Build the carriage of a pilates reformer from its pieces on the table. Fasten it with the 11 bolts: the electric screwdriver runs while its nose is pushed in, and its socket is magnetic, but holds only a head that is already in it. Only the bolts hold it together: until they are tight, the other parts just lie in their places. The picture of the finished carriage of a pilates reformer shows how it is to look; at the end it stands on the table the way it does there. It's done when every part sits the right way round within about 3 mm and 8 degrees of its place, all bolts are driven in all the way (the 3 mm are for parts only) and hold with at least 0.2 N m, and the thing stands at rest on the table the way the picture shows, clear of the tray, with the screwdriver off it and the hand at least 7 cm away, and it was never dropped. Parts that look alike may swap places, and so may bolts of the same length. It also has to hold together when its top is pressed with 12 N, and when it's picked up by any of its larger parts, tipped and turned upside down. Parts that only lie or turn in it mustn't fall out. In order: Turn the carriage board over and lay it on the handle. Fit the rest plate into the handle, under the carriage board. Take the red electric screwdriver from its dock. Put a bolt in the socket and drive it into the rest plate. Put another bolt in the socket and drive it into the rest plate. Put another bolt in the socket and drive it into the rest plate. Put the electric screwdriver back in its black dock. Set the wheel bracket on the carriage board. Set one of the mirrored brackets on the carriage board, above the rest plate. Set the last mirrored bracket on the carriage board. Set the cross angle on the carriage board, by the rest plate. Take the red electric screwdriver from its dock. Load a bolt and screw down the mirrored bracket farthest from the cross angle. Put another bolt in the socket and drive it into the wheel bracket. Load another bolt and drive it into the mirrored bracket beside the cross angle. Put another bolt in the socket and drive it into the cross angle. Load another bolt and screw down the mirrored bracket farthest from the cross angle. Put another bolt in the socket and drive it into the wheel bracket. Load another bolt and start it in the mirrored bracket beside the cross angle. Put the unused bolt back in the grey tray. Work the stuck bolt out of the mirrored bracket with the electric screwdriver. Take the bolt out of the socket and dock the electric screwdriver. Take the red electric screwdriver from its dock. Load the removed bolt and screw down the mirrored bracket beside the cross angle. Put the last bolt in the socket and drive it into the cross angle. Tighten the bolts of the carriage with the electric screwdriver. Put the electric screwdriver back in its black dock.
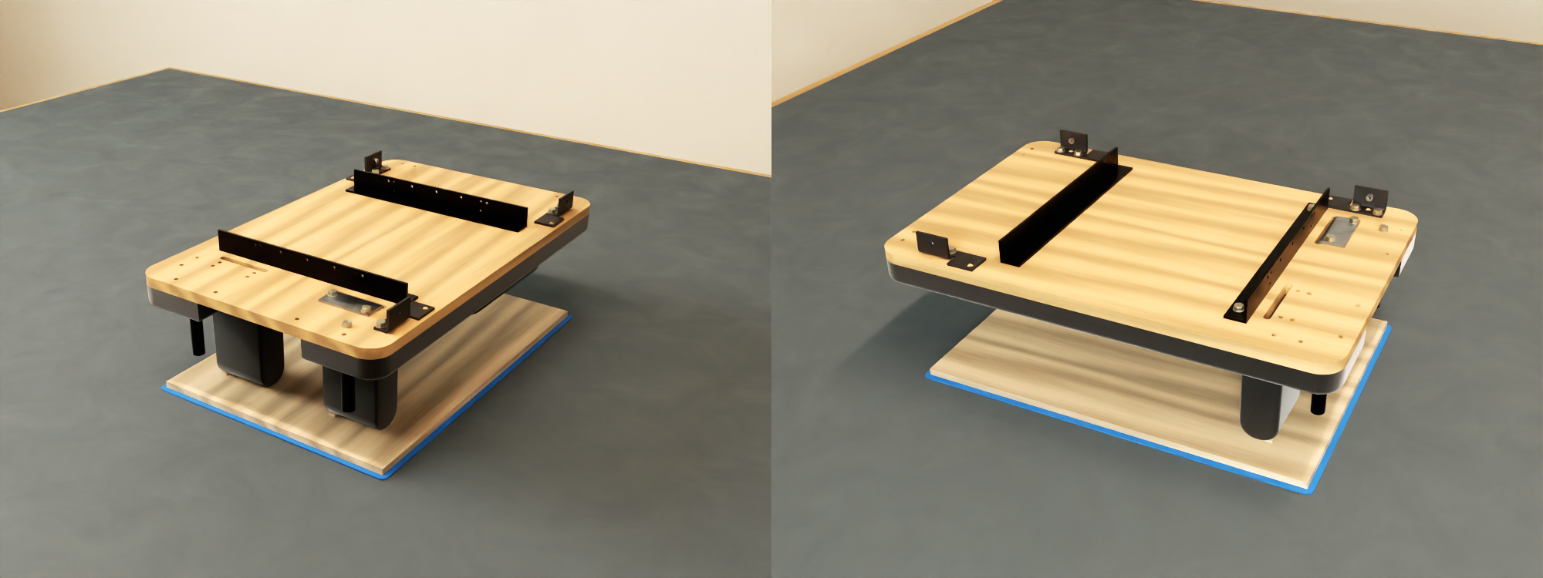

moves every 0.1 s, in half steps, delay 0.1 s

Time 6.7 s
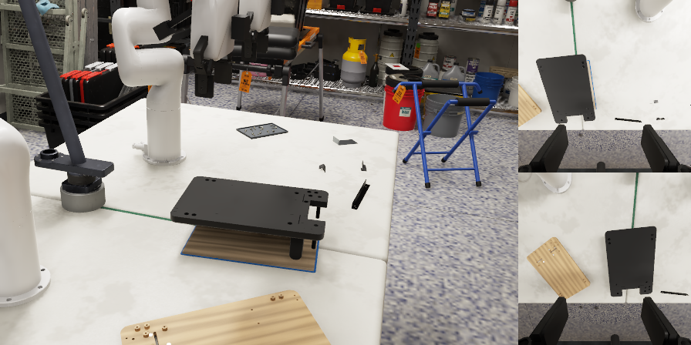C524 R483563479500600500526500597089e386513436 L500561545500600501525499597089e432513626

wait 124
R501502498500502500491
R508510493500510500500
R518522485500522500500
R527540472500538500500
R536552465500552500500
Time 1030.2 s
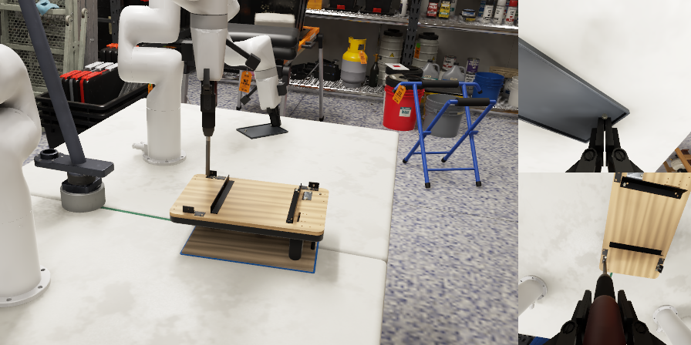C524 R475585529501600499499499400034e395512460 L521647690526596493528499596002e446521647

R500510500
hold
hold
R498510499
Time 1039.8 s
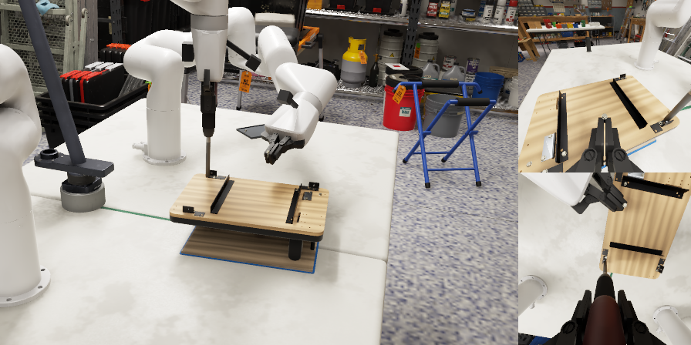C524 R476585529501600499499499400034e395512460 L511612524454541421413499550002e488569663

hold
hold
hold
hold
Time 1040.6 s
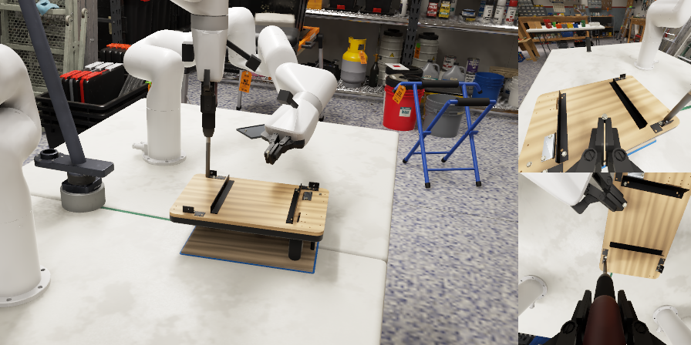C524 R476585529500600499499499400034e395512460 L511612524454541421413499550002e488569663

hold
hold
hold
hold
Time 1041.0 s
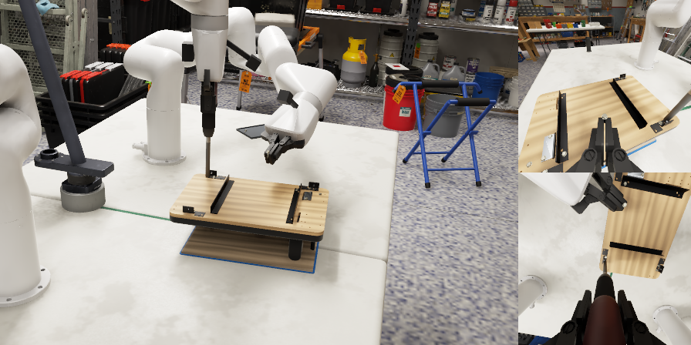C524 R476585529500600499499499400034e395512460 L511612524454541421413499550002e488569663

hold
hold
hold
hold
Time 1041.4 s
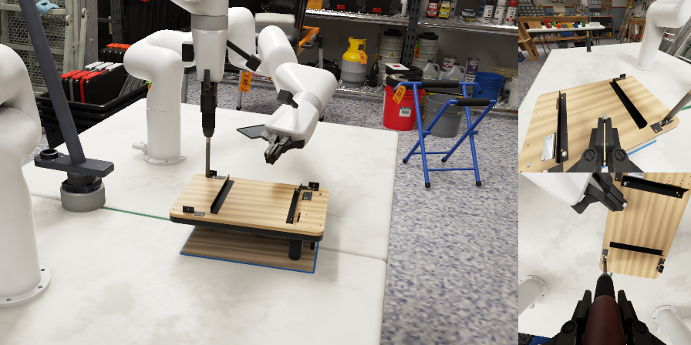C524 R475585529500600499499499400034e395512460 L511612524454541421413499550002e488569663

hold
hold
hold
hold
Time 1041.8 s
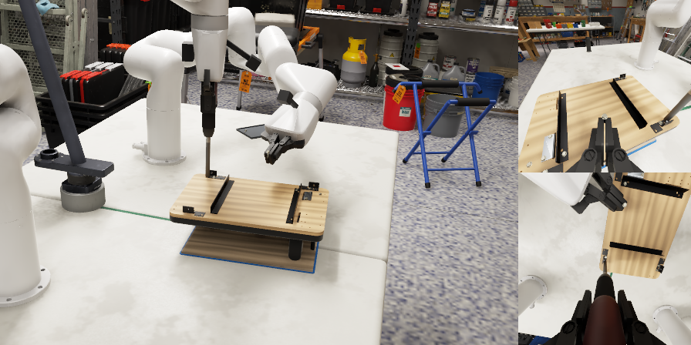C524 R475585529500600499499499400034e395512460 L511612524454541421413499550002e488569663

hold
hold
hold
hold
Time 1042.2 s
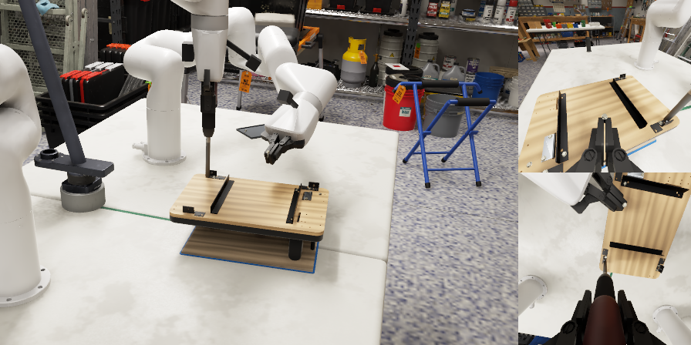C524 R475585529500600499499499400034e395512460 L511612524454541421413499550002e488569663

hold
hold
hold
hold
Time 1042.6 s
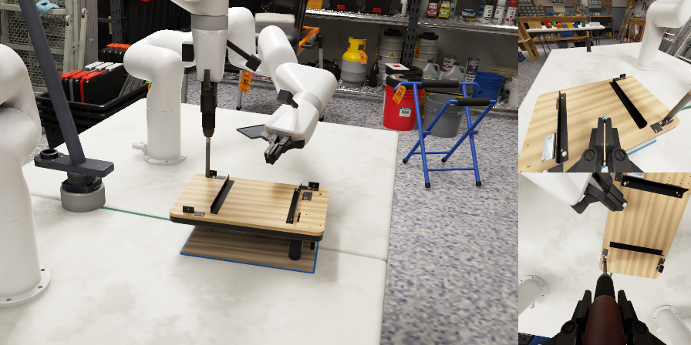C524 R475585529500600499499499400034e395512460 L511612524454541421413499550002e488569663

hold
hold
R499498502
hold
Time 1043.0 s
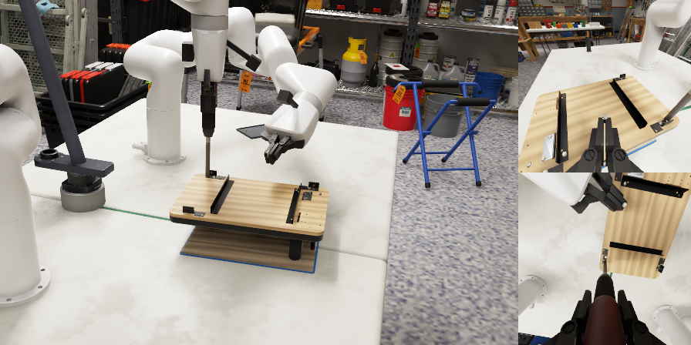C524 R475585529500600499499499400034e396512460 L511612524454541421413499550002e488569663

hold
hold
hold
hold
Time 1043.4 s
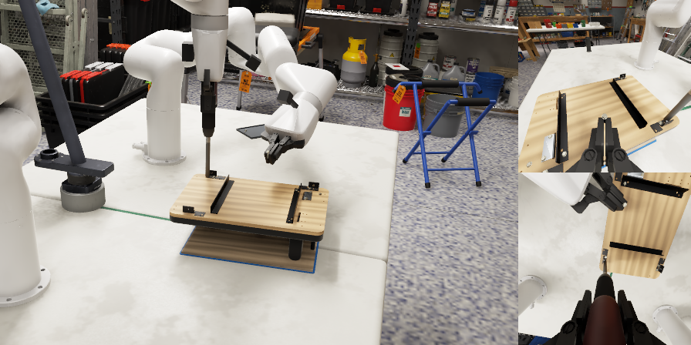C524 R475585529500600499499499400034e396512460 L511612524454541421413499550002e488569663

hold
hold
hold
L500502500
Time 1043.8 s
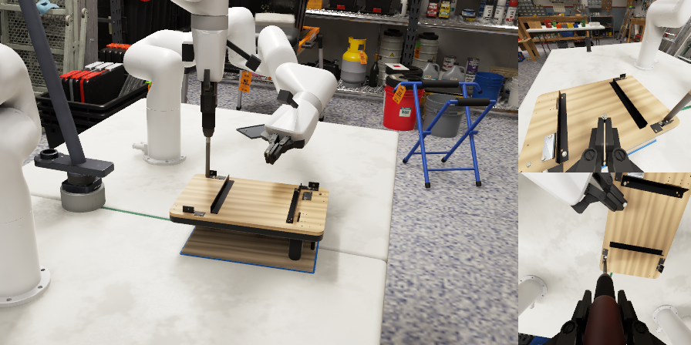C524 R475585529500600499499499400034e396512460 L511612524454541421413499550002e488569663

R500496500 L502504497
R498492499 L501510494
R497488501 L498514487
R497484501 L496516484
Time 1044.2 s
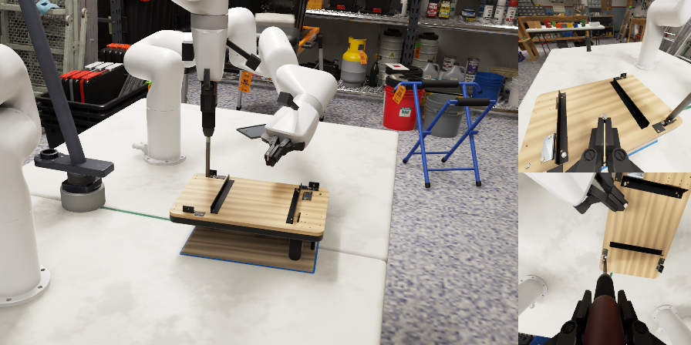C524 R475584529500600499499499400034e395512460 L511613523454541421413499550002e490570662

R500478500 L493516480
R504472498 L494516478
R513462494 L493512480
R524460486 L495508485
